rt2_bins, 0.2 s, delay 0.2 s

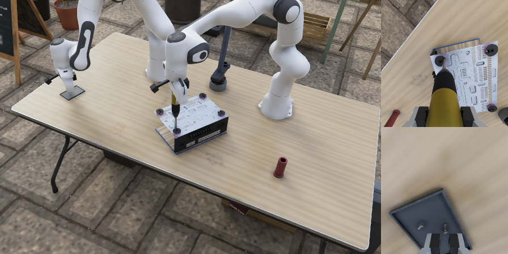R 451 -716 37, 0 0 -100, -63 -78 0, 10. L 554 -5 302, 0 1 -100, -71 -71 0, 37. Camera 1611 505 1215, -68 -28 -68, -42 91 5

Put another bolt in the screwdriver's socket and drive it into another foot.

0 128 128 128 128 128 128 224 128 129 128 128 128 128 255
